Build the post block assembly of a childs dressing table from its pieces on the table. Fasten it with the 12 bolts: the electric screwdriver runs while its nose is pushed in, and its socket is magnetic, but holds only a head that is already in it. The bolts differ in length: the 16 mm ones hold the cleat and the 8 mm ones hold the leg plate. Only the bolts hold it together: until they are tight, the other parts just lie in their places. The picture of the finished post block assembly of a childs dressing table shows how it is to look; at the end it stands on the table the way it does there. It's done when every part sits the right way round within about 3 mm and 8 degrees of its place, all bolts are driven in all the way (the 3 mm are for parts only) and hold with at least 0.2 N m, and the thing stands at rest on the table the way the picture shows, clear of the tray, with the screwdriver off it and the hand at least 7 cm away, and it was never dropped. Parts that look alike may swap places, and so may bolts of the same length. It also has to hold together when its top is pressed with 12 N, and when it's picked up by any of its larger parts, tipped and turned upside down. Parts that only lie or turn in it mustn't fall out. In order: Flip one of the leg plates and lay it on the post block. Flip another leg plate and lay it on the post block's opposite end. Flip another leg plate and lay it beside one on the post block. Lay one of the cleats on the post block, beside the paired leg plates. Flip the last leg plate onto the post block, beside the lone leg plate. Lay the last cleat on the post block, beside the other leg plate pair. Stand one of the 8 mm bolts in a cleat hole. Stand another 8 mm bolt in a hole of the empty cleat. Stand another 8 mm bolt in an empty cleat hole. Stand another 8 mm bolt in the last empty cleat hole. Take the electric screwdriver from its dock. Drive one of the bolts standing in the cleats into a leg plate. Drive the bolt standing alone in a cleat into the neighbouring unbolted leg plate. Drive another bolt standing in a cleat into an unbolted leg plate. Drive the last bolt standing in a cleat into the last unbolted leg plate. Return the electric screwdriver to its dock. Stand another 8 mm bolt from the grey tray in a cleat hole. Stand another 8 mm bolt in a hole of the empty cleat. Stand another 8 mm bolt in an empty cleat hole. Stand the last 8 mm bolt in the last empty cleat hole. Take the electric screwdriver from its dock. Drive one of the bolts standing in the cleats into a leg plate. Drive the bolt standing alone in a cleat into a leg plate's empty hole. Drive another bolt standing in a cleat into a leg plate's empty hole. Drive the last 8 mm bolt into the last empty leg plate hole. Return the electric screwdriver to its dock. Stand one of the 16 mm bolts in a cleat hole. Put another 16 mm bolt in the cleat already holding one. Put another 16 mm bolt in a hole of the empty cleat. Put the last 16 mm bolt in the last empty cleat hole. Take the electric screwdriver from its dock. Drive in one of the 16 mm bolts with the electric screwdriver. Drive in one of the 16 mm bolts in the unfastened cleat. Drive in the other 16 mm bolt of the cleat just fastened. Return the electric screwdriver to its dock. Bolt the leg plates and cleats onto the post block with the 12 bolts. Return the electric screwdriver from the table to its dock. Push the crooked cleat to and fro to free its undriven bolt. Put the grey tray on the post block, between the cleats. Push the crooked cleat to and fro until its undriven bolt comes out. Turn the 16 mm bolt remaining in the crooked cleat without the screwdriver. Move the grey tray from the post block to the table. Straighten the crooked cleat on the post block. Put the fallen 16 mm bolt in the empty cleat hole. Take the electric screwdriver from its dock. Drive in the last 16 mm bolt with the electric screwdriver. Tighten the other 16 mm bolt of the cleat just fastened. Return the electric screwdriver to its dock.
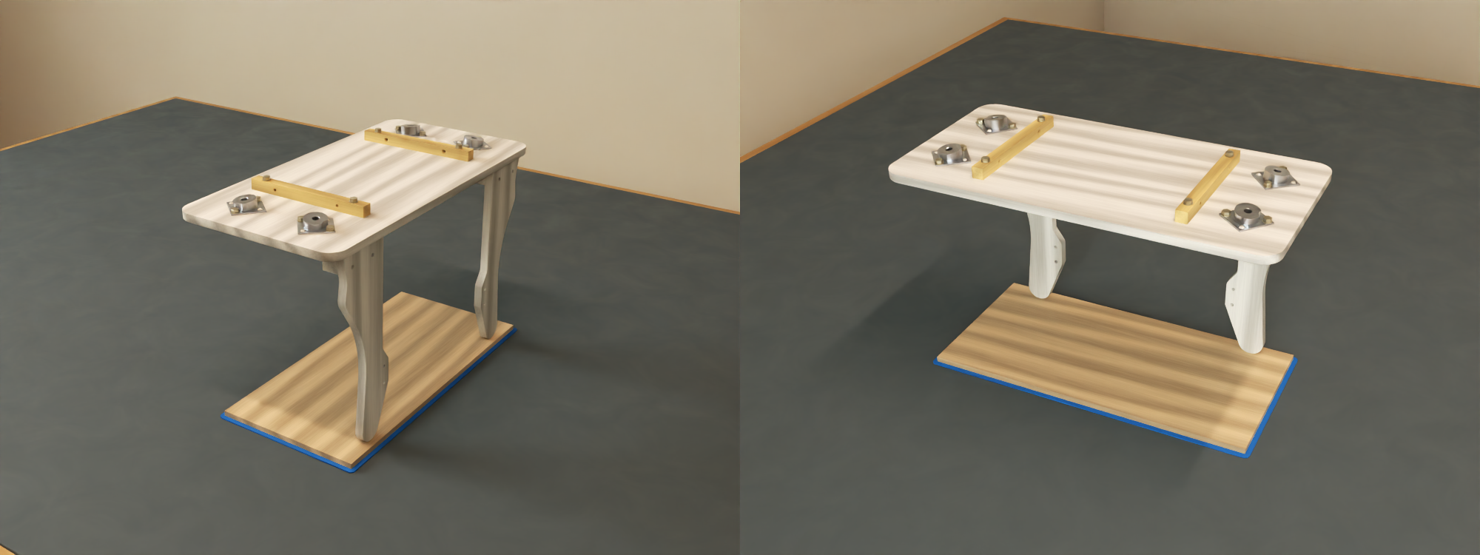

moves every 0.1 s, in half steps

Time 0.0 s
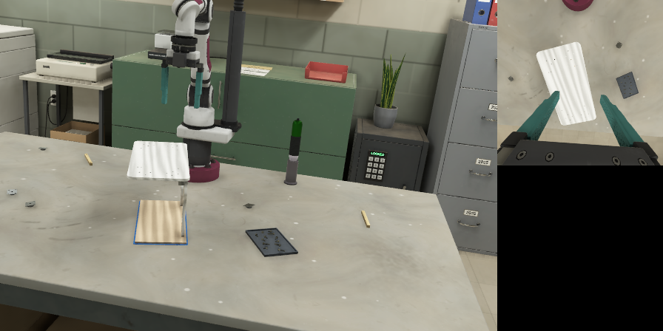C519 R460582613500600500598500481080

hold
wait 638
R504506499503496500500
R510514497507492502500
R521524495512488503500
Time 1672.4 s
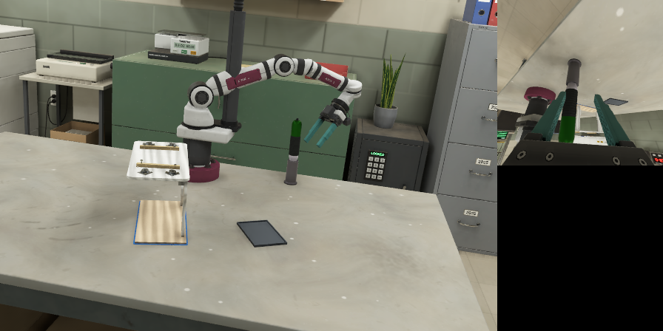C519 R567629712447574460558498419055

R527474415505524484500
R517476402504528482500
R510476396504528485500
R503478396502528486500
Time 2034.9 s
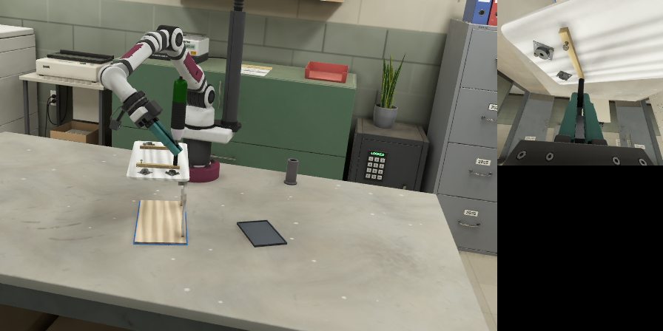C519 R464607585572568485521500598010

hold
hold
hold
hold
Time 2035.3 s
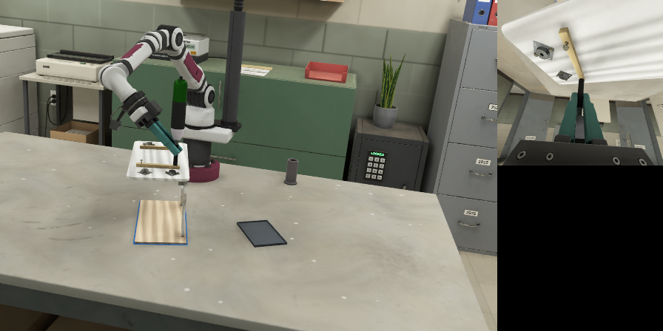C519 R464607585572568484521500598010

hold
hold
hold
hold
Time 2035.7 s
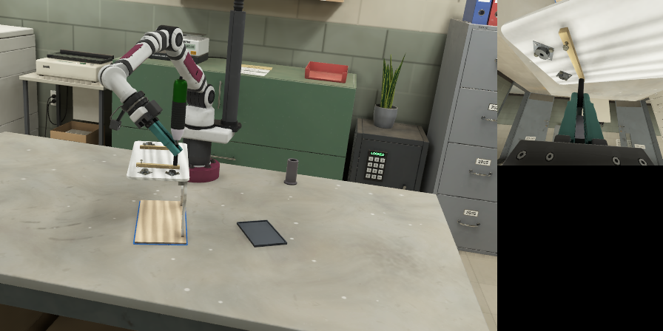C519 R464607585572568485521499598010

hold
hold
hold
hold
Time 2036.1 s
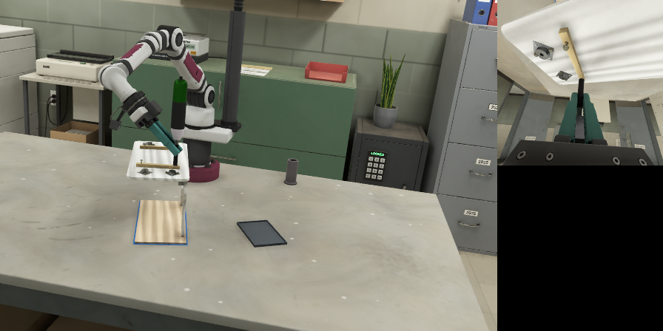C519 R464607585572568485521500598010

hold
hold
hold
hold
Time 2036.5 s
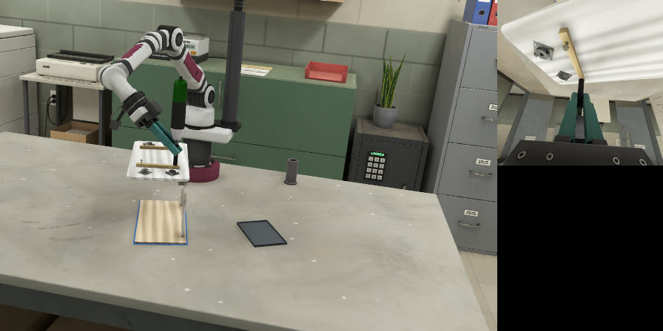C519 R464607585572568485521500598010

hold
hold
hold
hold
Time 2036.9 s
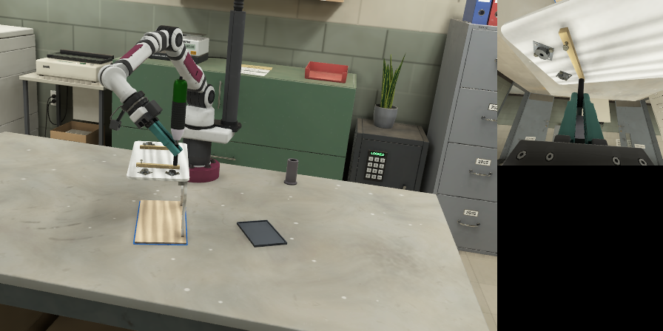C519 R464607585572568485521500598010

hold
hold
hold
hold
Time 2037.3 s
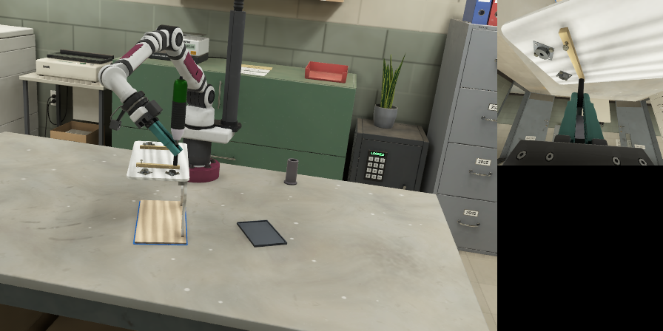C519 R464607585572568484521500598010

hold
hold
hold
hold
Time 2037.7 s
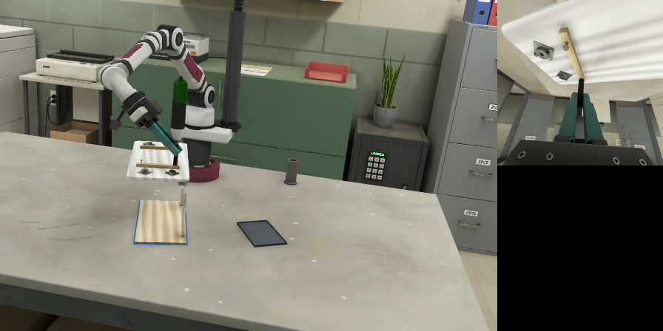C519 R464607585572568485521500598010

hold
hold
hold
hold
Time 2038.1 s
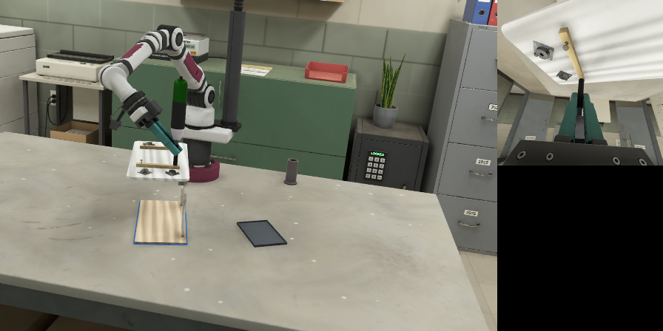C519 R464607585572568484521500598010

hold
hold
hold
hold
hold
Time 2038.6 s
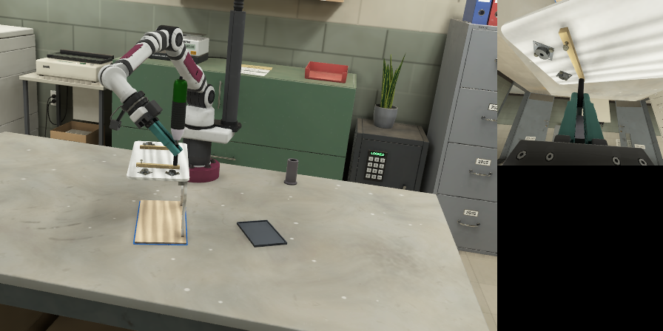C519 R464607585572568485521500598010

hold
hold
hold
hold
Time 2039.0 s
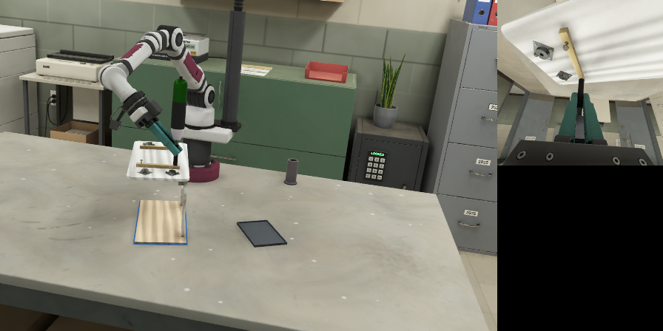C519 R464607585572568485521500598010

hold
hold
hold
hold
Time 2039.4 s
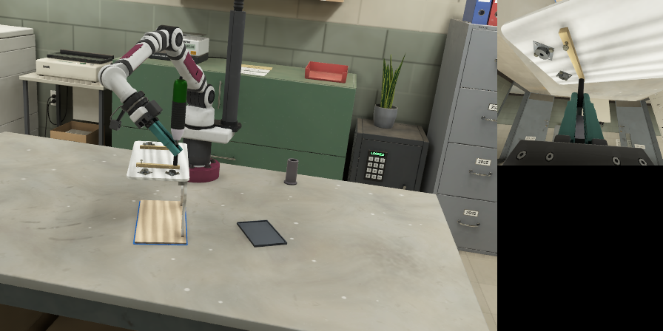C519 R464607585572568485521500598010

hold
hold
hold
hold
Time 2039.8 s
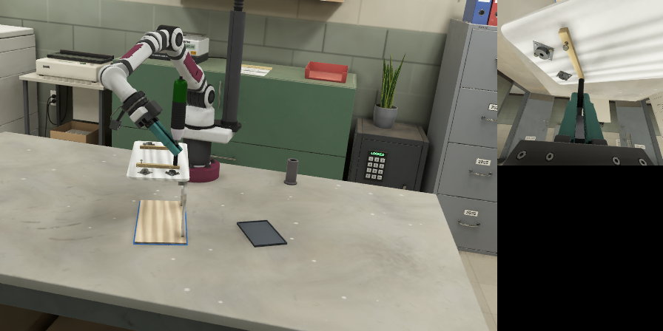C519 R464607585572568485521500598010

hold
hold
hold
hold
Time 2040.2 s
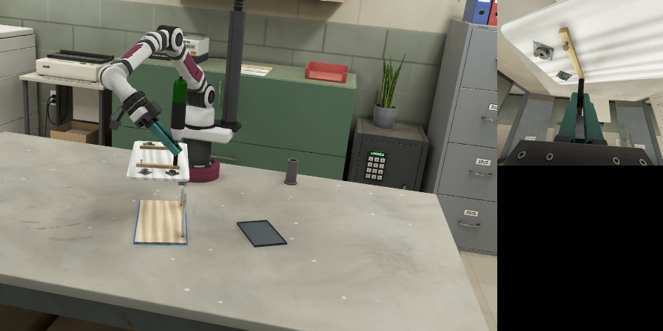C519 R464607585572568485521500598010

hold
hold
hold
hold
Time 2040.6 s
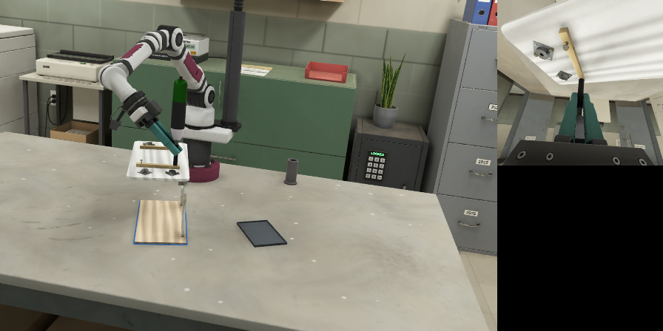C519 R464607585572568485521500598010

hold
hold
hold
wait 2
R500498500
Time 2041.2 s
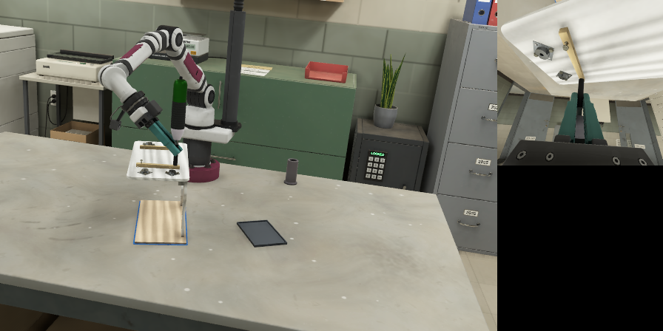C519 R464607585572568485521500598010

R500496500
R500494500
R499492498
R500490497
R500490497
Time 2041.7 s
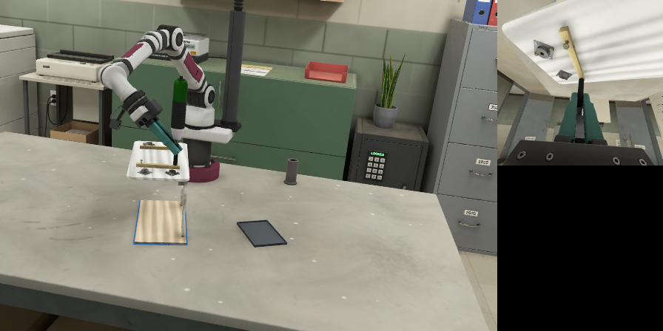C519 R464606585571568485521499598010

hold
hold
hold
hold
hold
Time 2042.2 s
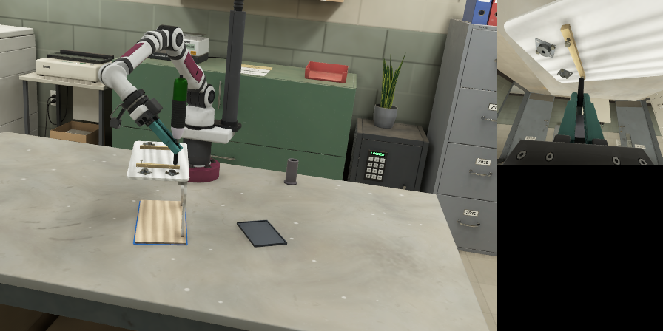C519 R464606585572568485521500598010

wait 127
R501500502
hold
R501500502
R500502500
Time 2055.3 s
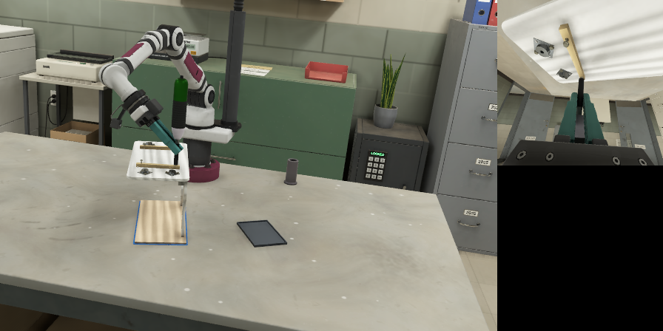C519 R464606585572568485521500598010

hold
R497504500
hold
R498506501
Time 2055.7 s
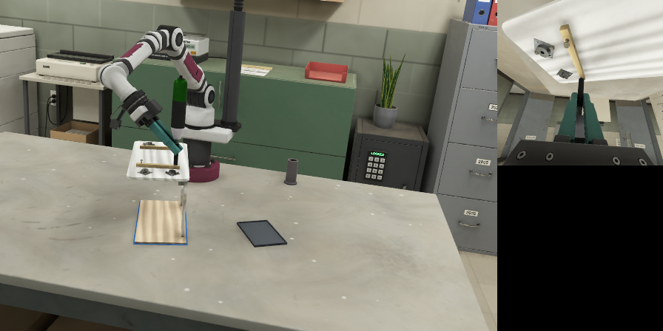C519 R464606585572568484521500598010

hold
hold
hold
hold
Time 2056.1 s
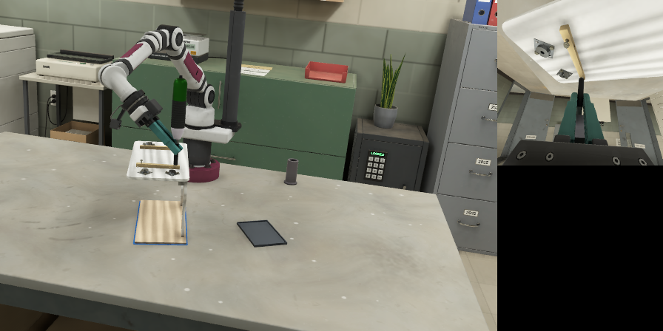C519 R464606585572568484521500598010

hold
hold
hold
hold
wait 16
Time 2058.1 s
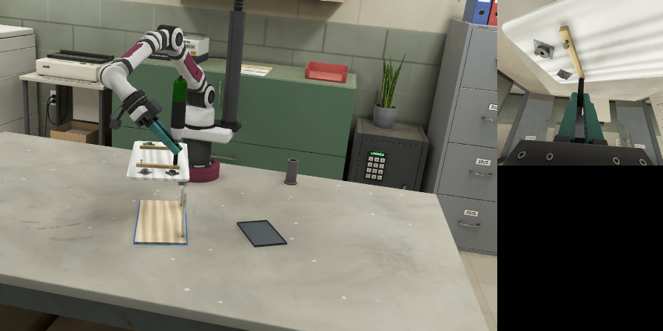C519 R464606585572568485521500598010

hold
hold
hold
hold
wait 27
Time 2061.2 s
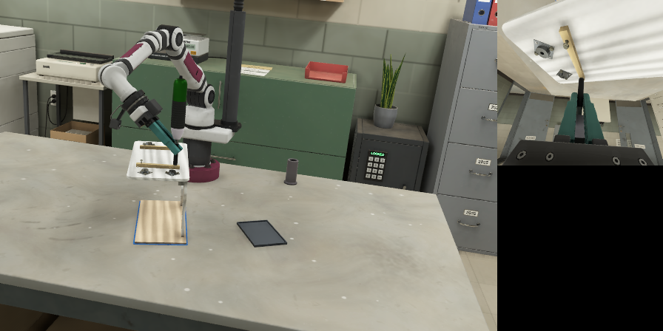C519 R464606585572568485521500598010

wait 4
R502506499500504500500
R500506497500516500500
R500506497500524500500
hold
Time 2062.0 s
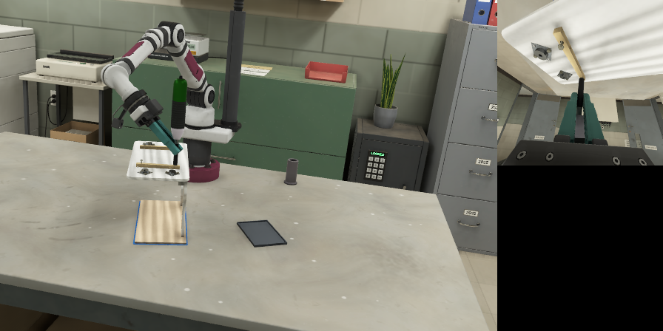C519 R464607585570567477531500595010

R500506500501506502500
hold
hold
hold
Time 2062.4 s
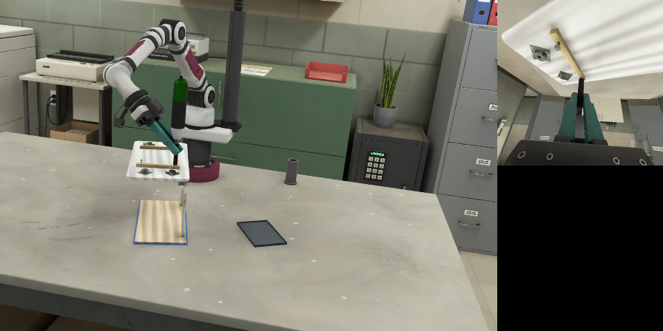C519 R464607585570568476533500594010

hold
hold
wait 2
R499504498500512500500
R499504498500524500500
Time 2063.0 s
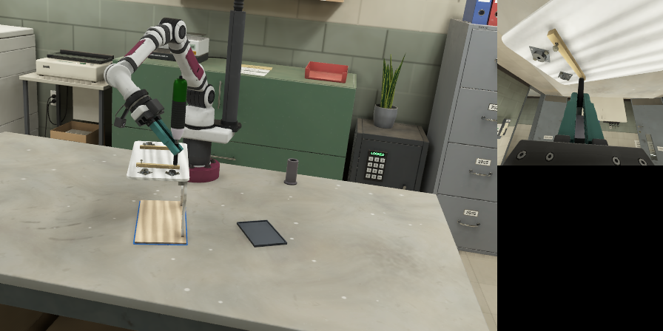C519 R464607585569567471539500592010

R499504498500520503500
hold
hold
hold
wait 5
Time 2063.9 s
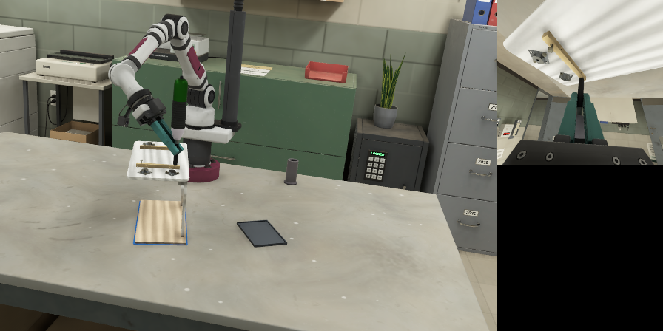C519 R464607584566568467544500590010

R500504500501512502500
R499504498501524502500
R500504500501520502500
R500504500
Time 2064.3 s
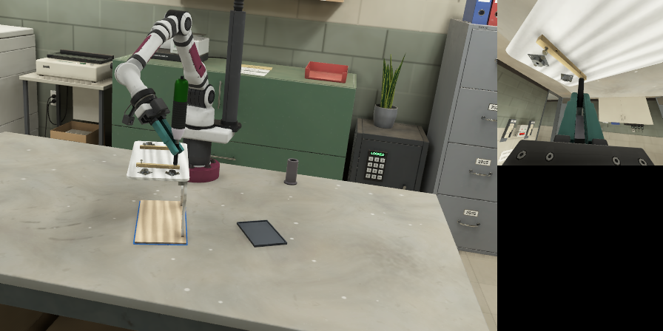C519 R464607584562568460554501584010

hold
hold
R500504500500500500500
hold
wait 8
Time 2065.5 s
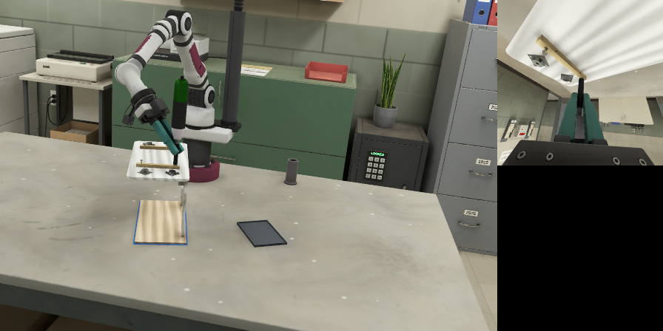C519 R464607584562568460554500584010

hold
hold
hold
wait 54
R501504502500496500500
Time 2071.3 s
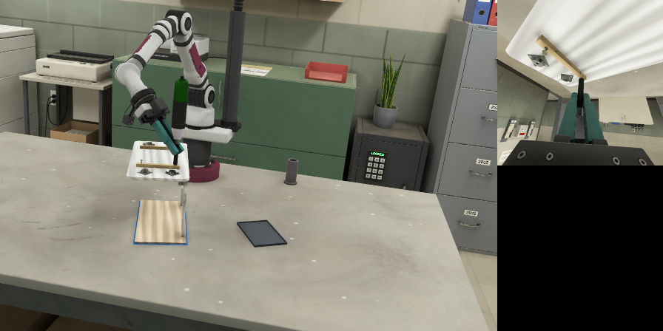C519 R464607584562568460554500584010

R501504502500492500500
R501504502501488502500
R501504502501488502500
R501504502500488500500
